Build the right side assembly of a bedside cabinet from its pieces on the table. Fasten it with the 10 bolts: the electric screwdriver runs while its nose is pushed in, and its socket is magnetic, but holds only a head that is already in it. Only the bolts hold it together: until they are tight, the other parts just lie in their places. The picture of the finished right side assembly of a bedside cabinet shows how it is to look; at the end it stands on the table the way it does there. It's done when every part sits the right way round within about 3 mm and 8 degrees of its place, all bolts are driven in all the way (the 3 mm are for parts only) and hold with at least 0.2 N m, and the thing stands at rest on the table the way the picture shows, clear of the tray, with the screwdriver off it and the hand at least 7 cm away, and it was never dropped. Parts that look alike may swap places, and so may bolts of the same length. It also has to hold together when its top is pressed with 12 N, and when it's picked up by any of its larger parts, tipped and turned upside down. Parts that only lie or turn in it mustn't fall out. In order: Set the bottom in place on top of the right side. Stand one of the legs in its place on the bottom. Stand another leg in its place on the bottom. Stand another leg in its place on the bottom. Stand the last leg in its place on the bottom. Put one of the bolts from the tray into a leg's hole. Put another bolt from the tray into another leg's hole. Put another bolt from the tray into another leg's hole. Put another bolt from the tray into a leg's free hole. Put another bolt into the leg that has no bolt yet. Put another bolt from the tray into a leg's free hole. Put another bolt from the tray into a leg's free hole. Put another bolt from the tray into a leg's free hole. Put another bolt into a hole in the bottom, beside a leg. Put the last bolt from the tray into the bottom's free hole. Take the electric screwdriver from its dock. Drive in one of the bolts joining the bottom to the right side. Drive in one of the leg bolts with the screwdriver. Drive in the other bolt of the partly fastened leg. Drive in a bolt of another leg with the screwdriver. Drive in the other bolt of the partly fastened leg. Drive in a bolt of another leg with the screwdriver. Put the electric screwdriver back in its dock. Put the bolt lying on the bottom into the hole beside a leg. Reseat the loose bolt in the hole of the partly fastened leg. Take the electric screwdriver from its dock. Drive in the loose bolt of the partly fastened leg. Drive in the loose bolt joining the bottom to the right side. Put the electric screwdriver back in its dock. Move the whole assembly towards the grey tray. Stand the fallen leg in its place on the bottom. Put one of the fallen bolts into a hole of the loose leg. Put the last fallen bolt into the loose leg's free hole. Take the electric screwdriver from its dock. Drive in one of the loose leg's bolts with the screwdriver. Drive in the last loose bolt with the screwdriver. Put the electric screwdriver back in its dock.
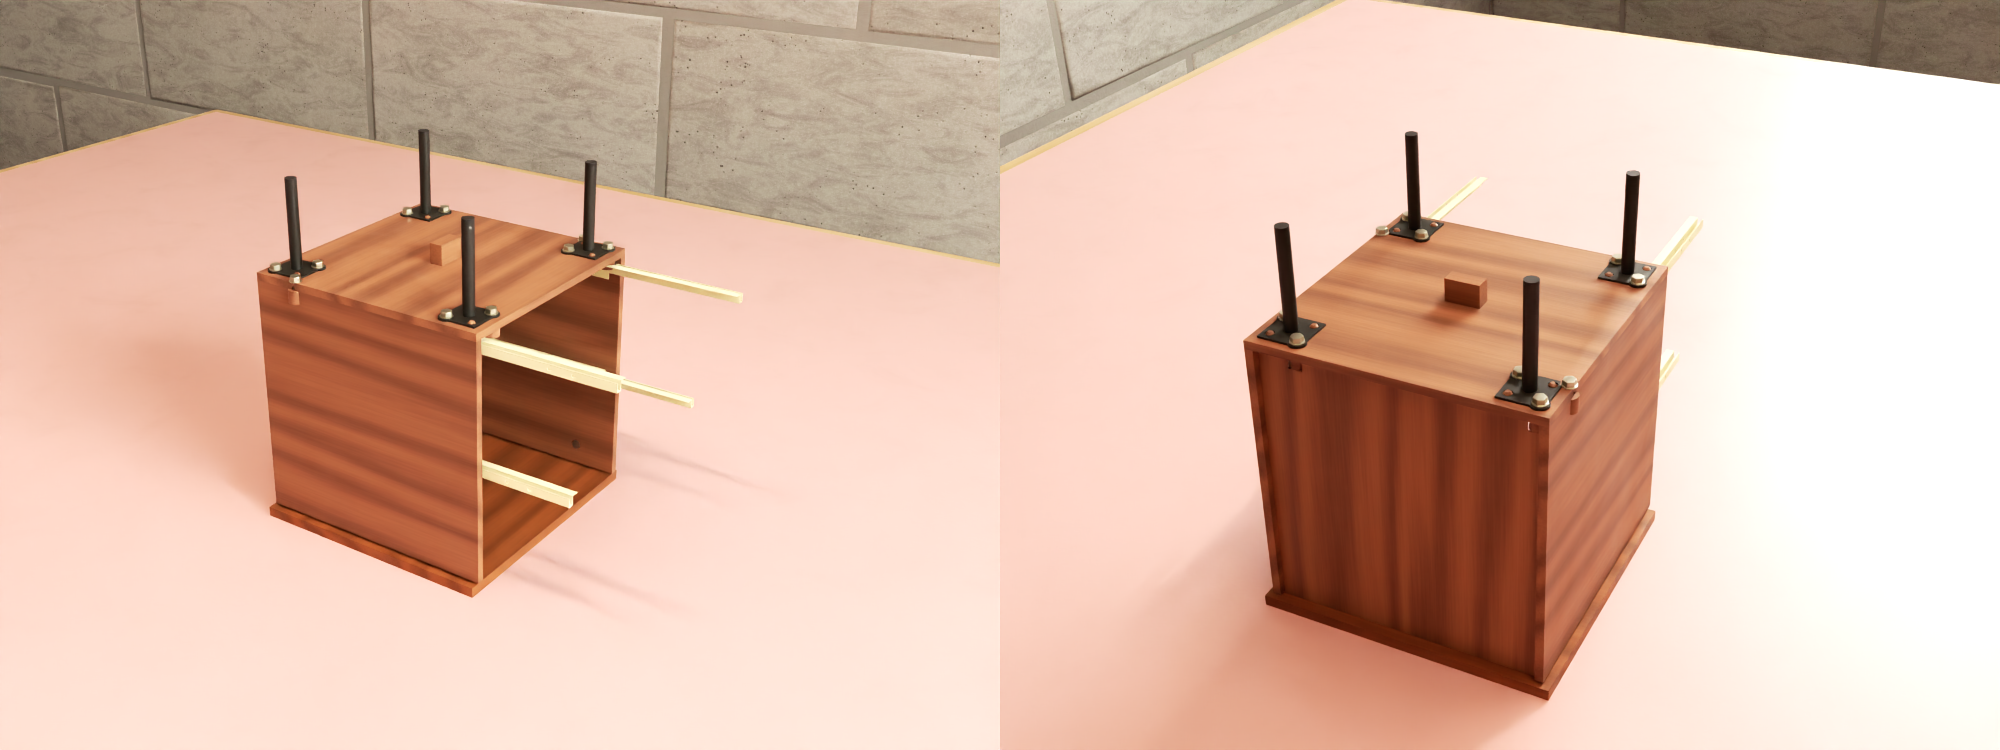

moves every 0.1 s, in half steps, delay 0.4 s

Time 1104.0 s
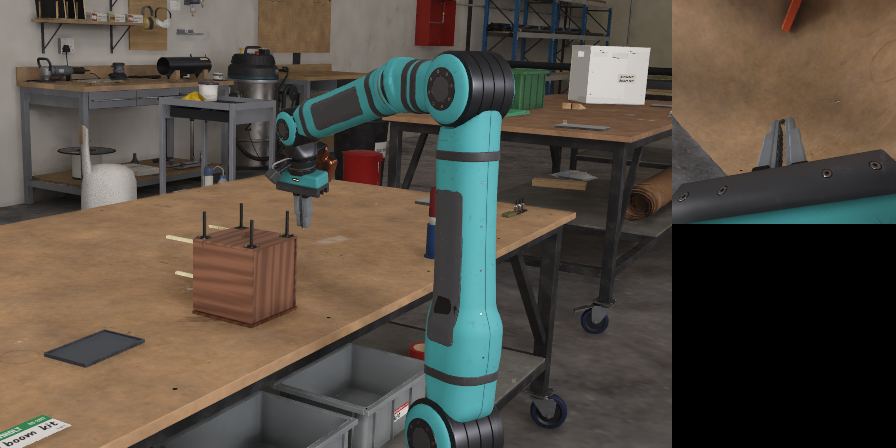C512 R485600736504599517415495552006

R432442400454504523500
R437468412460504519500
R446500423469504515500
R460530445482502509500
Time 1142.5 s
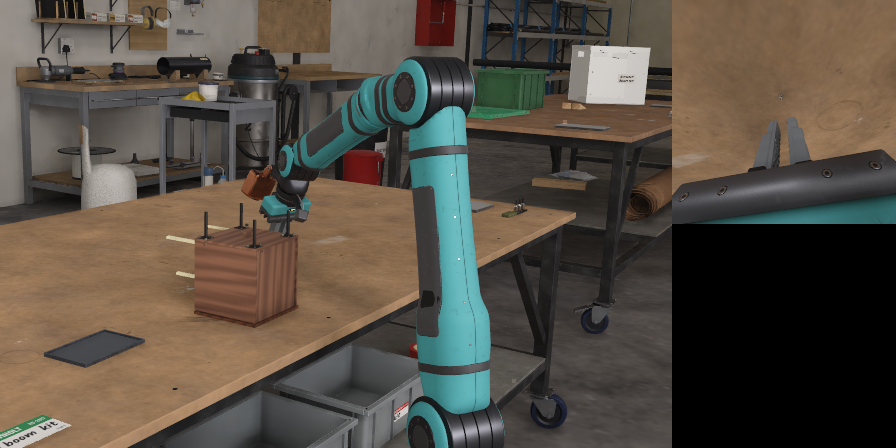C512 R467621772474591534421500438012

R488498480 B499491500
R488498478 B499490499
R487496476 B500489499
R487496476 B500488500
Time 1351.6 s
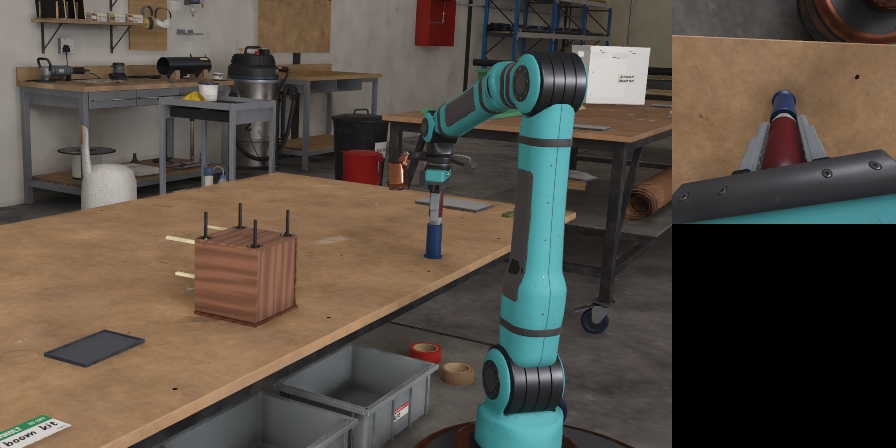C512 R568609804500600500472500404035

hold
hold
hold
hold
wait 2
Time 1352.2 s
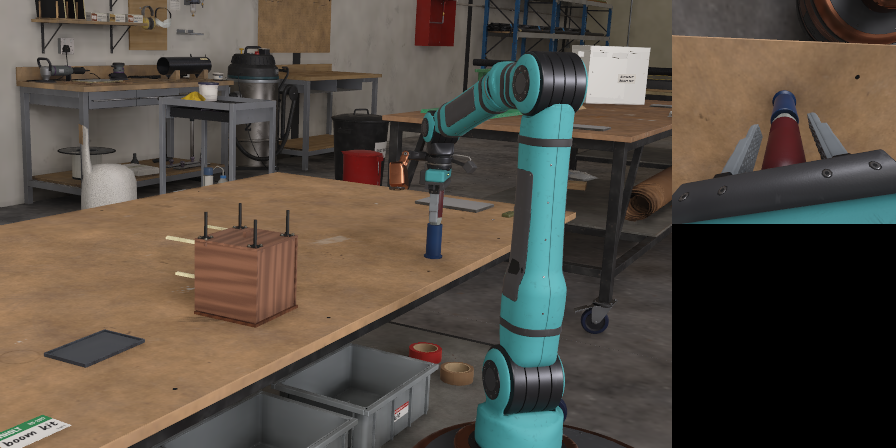C512 R568609804499600500472500404061

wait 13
R501496498
R501476498
R501448498
R499414498
R499392498
R498382501
R501384502
R500402500
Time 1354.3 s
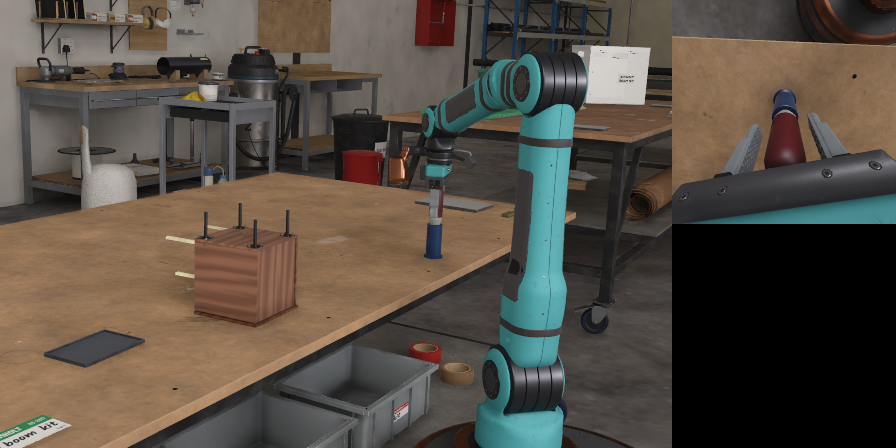C512 R568604804500600500472500404061

R501424498
R501456496
R501478496
hold
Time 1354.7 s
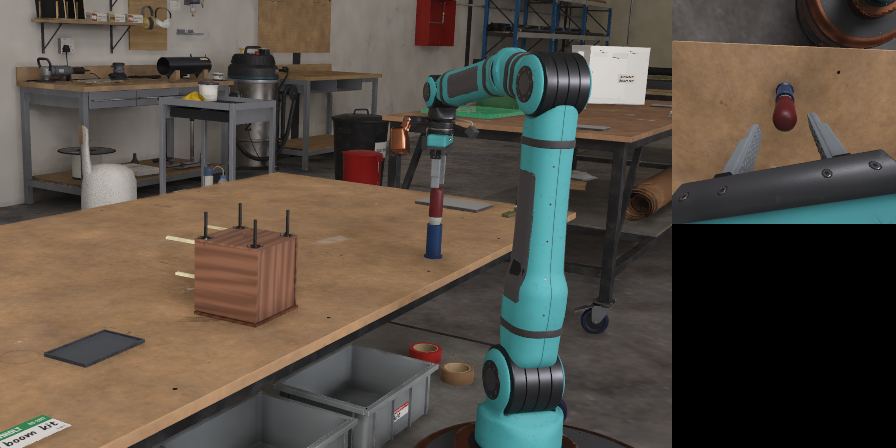C512 R568585804499600500472500404061

hold
hold
hold
hold
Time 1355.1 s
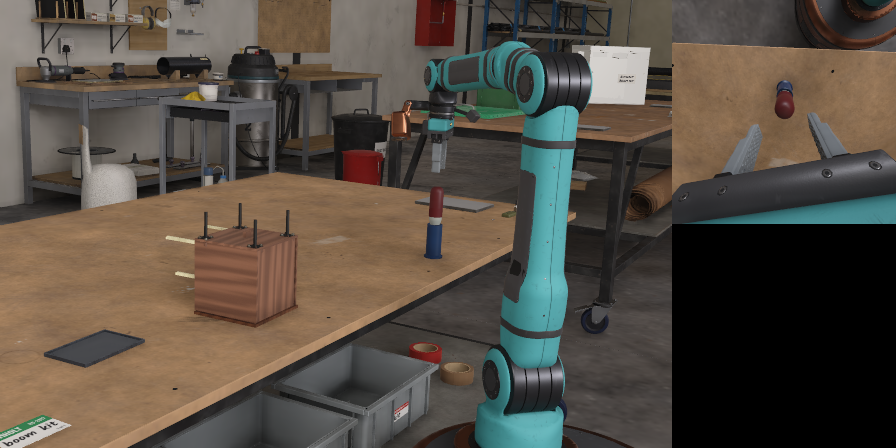C512 R568577804500600500472500404061

hold
hold
hold
hold
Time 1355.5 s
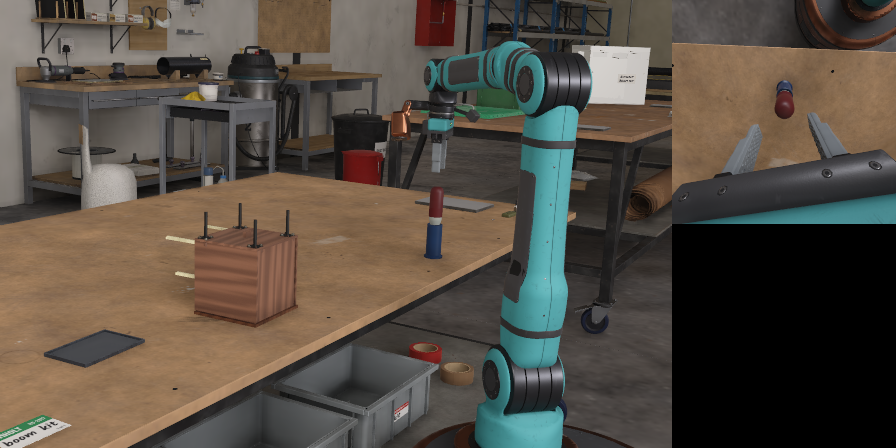C512 R568577804500600500472500404061

hold
hold
hold
hold
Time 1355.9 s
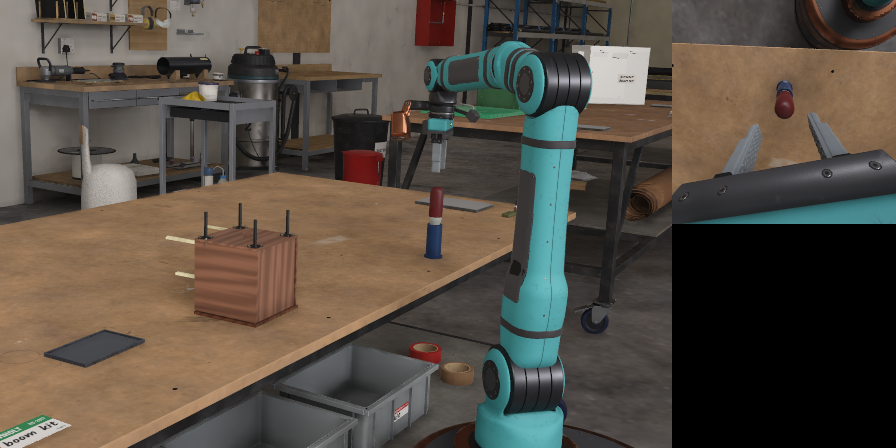C512 R568577804500600500472500404061

done
